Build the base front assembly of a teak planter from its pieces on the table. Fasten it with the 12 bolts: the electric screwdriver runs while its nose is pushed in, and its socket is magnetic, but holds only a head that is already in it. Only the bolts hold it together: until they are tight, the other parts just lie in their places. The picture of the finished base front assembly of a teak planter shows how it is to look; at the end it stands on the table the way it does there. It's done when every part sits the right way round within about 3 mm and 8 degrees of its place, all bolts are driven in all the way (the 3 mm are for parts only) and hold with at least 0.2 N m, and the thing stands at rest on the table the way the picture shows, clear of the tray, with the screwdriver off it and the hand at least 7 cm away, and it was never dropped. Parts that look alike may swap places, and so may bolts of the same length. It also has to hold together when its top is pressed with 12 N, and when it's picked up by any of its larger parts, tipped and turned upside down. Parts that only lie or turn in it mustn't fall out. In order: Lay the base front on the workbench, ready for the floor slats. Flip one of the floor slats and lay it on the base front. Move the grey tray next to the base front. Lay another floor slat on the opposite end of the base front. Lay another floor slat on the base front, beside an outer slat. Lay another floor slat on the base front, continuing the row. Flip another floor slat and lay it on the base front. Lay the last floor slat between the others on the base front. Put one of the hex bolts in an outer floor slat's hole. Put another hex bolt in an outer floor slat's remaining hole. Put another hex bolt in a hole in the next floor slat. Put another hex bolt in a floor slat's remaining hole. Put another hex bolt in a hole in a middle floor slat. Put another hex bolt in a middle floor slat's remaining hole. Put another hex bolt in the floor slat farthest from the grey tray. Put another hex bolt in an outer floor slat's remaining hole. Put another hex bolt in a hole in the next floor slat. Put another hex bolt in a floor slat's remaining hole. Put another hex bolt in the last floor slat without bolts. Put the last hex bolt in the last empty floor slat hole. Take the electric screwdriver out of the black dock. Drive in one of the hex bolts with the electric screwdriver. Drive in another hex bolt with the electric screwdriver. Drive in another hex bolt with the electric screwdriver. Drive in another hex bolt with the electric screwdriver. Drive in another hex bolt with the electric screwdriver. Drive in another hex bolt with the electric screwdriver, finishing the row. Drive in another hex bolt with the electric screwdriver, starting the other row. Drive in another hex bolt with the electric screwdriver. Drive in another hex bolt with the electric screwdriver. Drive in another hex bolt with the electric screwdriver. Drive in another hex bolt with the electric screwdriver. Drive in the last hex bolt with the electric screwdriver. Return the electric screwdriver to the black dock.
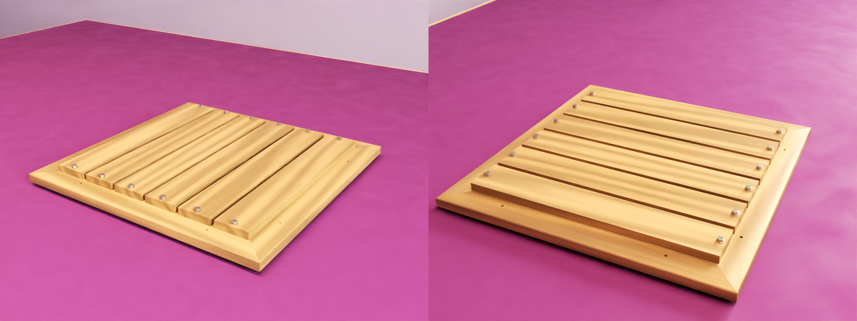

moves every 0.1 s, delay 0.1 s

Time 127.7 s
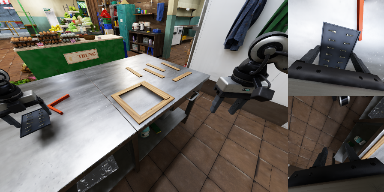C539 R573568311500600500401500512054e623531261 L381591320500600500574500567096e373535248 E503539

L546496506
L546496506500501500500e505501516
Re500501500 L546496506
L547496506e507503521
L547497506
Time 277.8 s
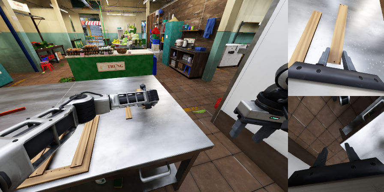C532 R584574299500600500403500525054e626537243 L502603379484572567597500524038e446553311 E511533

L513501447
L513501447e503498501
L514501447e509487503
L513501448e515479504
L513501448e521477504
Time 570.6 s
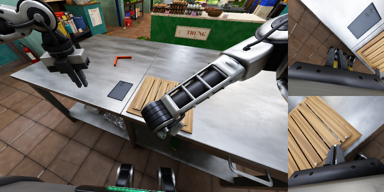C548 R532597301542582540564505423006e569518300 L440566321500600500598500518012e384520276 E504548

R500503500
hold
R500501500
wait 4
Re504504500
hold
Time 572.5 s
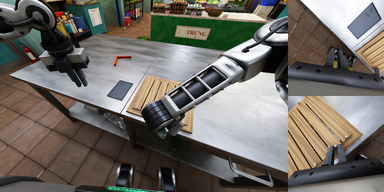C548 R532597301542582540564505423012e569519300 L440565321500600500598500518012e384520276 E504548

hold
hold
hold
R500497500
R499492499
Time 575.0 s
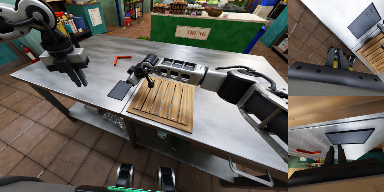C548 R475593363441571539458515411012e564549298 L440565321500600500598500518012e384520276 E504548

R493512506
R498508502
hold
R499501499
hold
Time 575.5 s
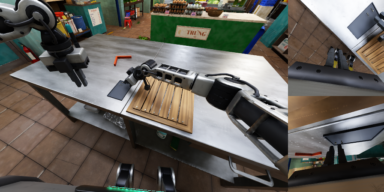C548 R472597365438567540455510411012e562552298 L440565321500600500598500518012e384520276 E504548

hold
hold
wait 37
R499501501
R497502503500499500500
R492503505500497500500
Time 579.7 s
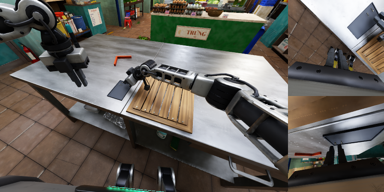C548 R472597365438568540455511411012e561552298 L440565321500600500598500518012e384520276 E504548

R488504508501496500500
R487506509501496500500
R489507508501497500500
R493507505
R497507503500499500500
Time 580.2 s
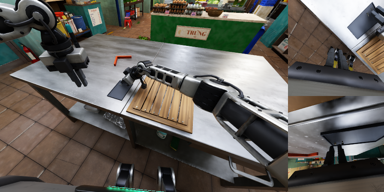C548 R466600369435567536461511409012e551553297 L440565321500600500598500518012e384520276 E504548

R499505501
hold
R500501500
hold
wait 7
R500501500500500499496
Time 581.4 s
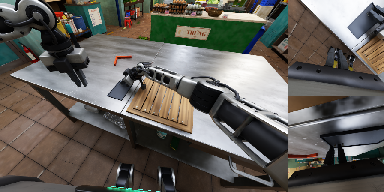C548 R466602370435567536461511409012e549554297 L440565321500600500598500518012e384520276 E504548

hold
R499501499500500500497
hold
hold
hold
R500501500
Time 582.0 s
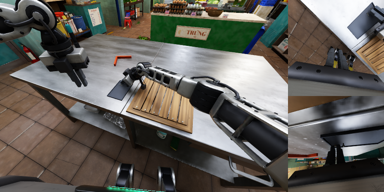C548 R466602370435567536461512409006e549554297 L440565321500600500598500518012e384520276 E504548

R500501500
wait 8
R500500500
R500497500
R500491500
R501481500
R504475500502499497500
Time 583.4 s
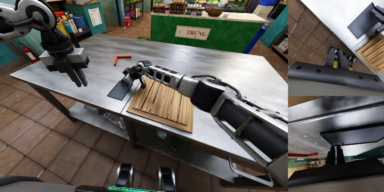C548 R466599370436567536461512409006e549553297 L440565321500600499598500518012e384520276 E504548

R513476499504497493500
R524482498507494487500
R534491497510491481500
R540497497511489477500
R544499496511488476500
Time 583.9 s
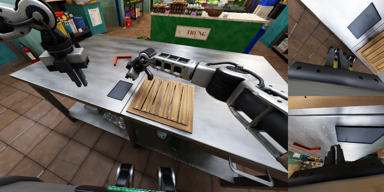C548 R477590369448576539475531408006e559545300 L440565321501600500598500518012e384520276 E504548

R545498496510487475500
R545498496509486474500
R545498496508486474500
R545498496506486474500
R545498496505485474500
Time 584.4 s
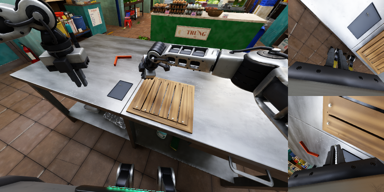C548 R504589366479587545521549415006e573532300 L440565321500600499598500518012e384520276 E504548

R546498497504485474500
R546497497503486473500
R545496496502486473500
R545496496501485473500e510481496
R545497496500486473500
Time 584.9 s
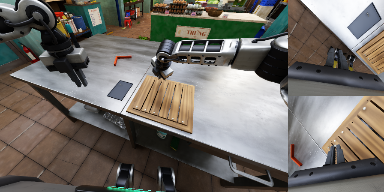C548 R525588365506587548560535428006e579525298 L440565321501600499598500518012e384520276 E504548

R542499497499487475500
R535503497498490480500
R525507497498493485500
R513512498499496491500
R504514499
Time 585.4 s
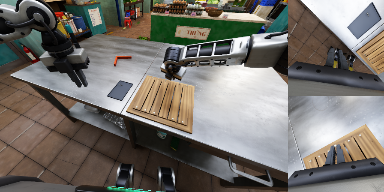C548 R544590363529581550581506442006e583521296 L440565321500600500598500518012e384520276 E504548

R501511500
R500506500
hold
hold
R500500500
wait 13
R500501500
R499502500
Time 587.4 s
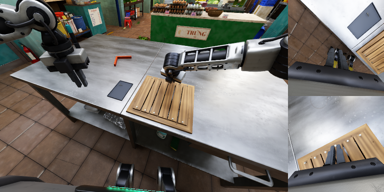C548 R544593363529581550581506442006e583522297 L440565321500600500598500518012e384520276 E504548

R499505500
R499506500
R499506500
R499505500
R500505499
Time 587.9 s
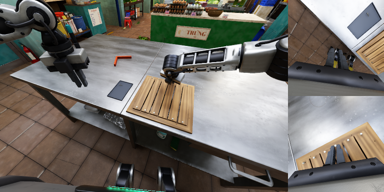C548 R544596363529581550581506442006e582524297 L440565321500600500598500518012e384520276 E504548

R500504499
R500503500
hold
hold
hold
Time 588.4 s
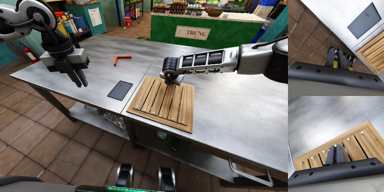C548 R544597363529581550581506442006e582525297 L440565321500600500598500518012e384520276 E504548

hold
hold
Re502505500
hold
R500501500500500500506
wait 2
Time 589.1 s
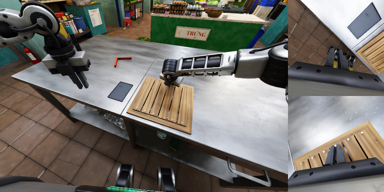C548 R544599363529581550582506442012e582528297 L440567321500600499598500518012e384521276 E504548

hold
hold
hold
hold
hold
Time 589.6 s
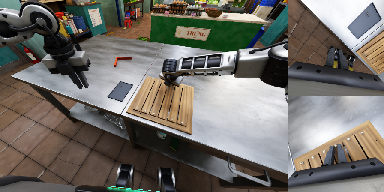C548 R544599363529581550582506442012e582528297 L440567321500600500598500518012e384521276 E504548

hold
hold
hold
hold
hold
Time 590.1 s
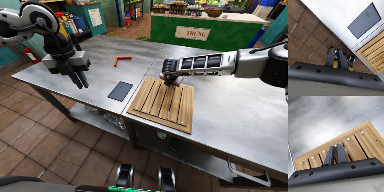C548 R544599363529581550582506442012e582528297 L440567321500600500598500518012e384521276 E504548

hold
hold
hold
hold
hold
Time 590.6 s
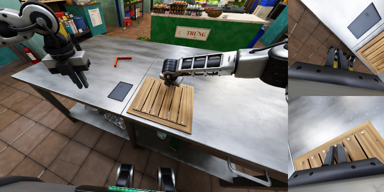C548 R544599363529581550582506442012e582528297 L440567321500600500598500518012e384521276 E504548

hold
hold
hold
hold
hold
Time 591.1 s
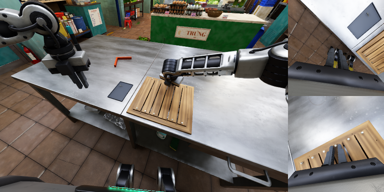C548 R544599363529581550582506442012e582528297 L440567321500600500598500518012e384521276 E504548

hold
hold
hold
hold
hold
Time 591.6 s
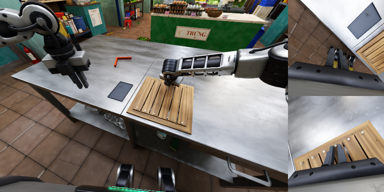C548 R544599363529581550582506442012e582528297 L440567321500600500598500518012e384521276 E504548

hold
hold
hold
hold
hold
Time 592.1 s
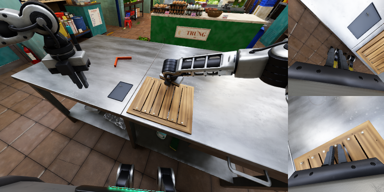C548 R544599363529581550582506442012e582528297 L440567321500600500598500518012e384521276 E504548

hold
hold
hold
hold
hold
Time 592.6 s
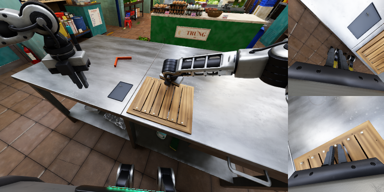C548 R544599363529581550582506442012e582528297 L440567321500600500598500518012e384521276 E504548

hold
hold
hold
hold
hold
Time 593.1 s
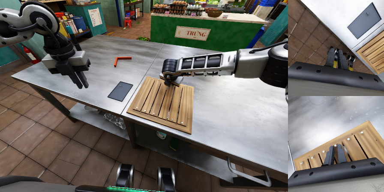C548 R544599363529581550582506442012e582528297 L440567321500600500598500518012e384521276 E504548

hold
hold
hold
hold
hold
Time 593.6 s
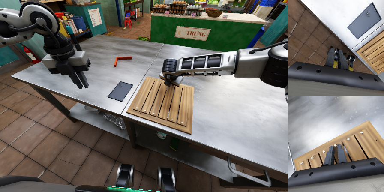C548 R544599363529581550582506442012e582528297 L440567321500600500598500518012e384521276 E504548

hold
hold
R500498500
R500495499
R499489497
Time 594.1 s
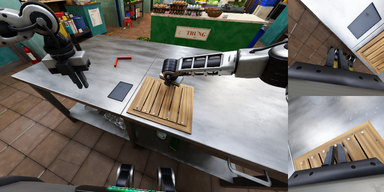C548 R544598363529581550581506442012e583527297 L440567321500600500598500518012e384521276 E504548

R499481494499500500500
R503476488497500502500
R510476479494500503500
R518478470491500505500
R523480463489500507500
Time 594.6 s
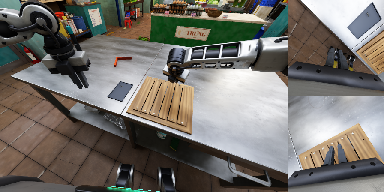C548 R546588356527585545581505442012e588522294 L440567321500600499598500518012e384521276 E504548

R526482459488500507500
R526482458487500507500
R526482459487501508500
R527481459487501508500
R528481458486500507500
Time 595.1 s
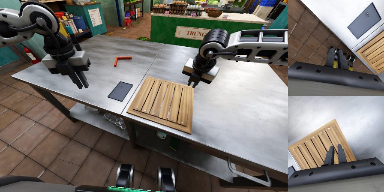C548 R560578335514596526580504441012e608516280 L440567321501600499598500518012e384521276 E504548

R527482458486500507500
R525483461487500507500
R523484464488500507500
R517487473491500505500
R511492483494500503500
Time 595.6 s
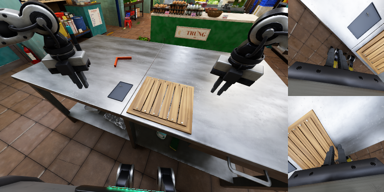C548 R573569314502600504580501441012e622517262 L440567321501600499598500518012e384521276 E504548

R505496492
R502499498
hold
hold
hold
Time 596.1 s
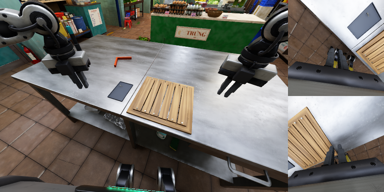C548 R575567311500600501581500441012e624517258 L440567321500600500598500518012e384521276 E504548

hold
R502500498500501500500 L502500501 B500500492
R507500494500502500500 L508500504500502500500 B500500476
R515500488500505500500 L517500509500505500500 B500500458
R520500483500506501500 L524500512500507500500 B500500445
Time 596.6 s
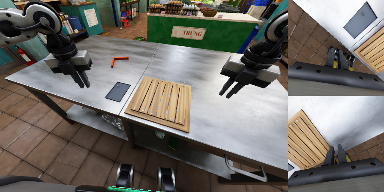C548 R577567310500600500579500439012e624518258 L443567322501600500599499516012e384520276 E504548

R519500483500506501500 L523500512500506500500 B500500440
R513500488500504500500 L516500507500504500500 B500500443
R503500496 L504500502 B500500454
R493500506500498499500e497494509 L491500496500498500500 B500500470
R484500514500495500500 L480500491500495500500
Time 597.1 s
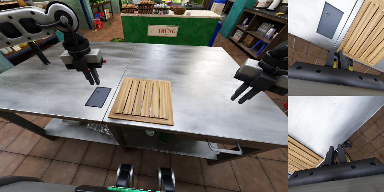C548 R583567304499600501575501433012e628520249 L450567326500600499600500509012e390520284 E504548

R480500518500493500500 L476500488500493500500
R481500516499494500500 L478501489500494500500
R488500510 L487500493501497500500
R496500504500499500500 L495500497500499500500
R499500501 L499499499500499500500
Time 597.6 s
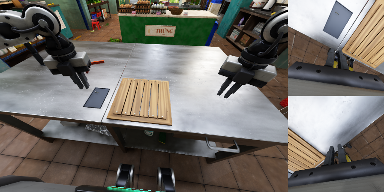C548 R575568311500600500580500440012e624518258 L441568321501600500598500517012e384521277 E504548

hold
hold
hold
hold
hold
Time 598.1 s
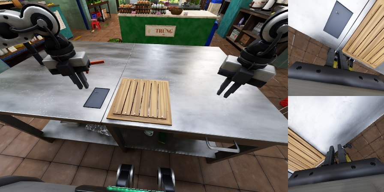C548 R575568311500600500580500440012e624518258 L440568321500600500598500518012e384521276 E504548

hold
hold
hold
hold
hold
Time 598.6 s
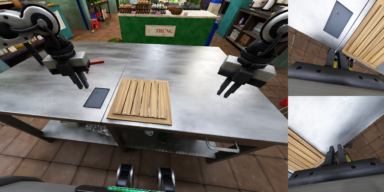C548 R575568311500600500580500440012e624518258 L440568321500600500598500518012e384521276 E504548

hold
hold
hold
hold
hold
